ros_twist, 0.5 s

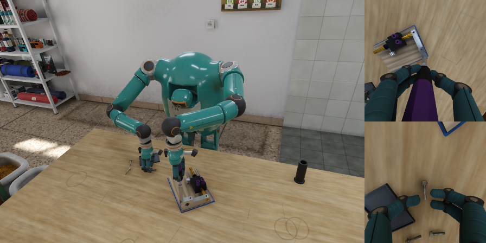R 414 -100 18, 4 1 -100, 99 17 4, 17, tips 0 -17 130, 12 17 131, -12 16 131. L 591 162 210, 0 2 -100, 97 25 0, 16, tips 0 16 145, 12 -16 147, -12 -19 146. Base. Camera 1220 502 906, -77 -37 -53, -38 92 -9

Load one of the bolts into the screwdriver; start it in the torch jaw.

right_twist: {linear: {x: 0.000, y: 0.000, z: 0.000}, angular: {x: 0.00, y: 0.00, z: 0.00}}
right_gripper: {position: 0.017}
right_thumb: {thumb_x: 0.000, thumb_y: 0.000, thumb_z: 0.000}
right_index: {index_x: 0.000, index_y: 0.000, index_z: 0.000}
right_middle: {middle_x: 0.000, middle_y: 0.000, middle_z: 0.000}
left_twist: {linear: {x: 0.000, y: -0.001, z: -0.008}, angular: {x: 0.00, y: 0.00, z: 0.00}}
left_gripper: {position: 0.002}
left_thumb: {thumb_x: 0.000, thumb_y: 0.000, thumb_z: 0.000}
left_index: {index_x: 0.000, index_y: 0.000, index_z: 0.000}
left_middle: {middle_x: 0.000, middle_y: 0.000, middle_z: 0.000}
cmd_vel: {linear: {x: 0.000, y: 0.000}, angular: {z: 0.000}}
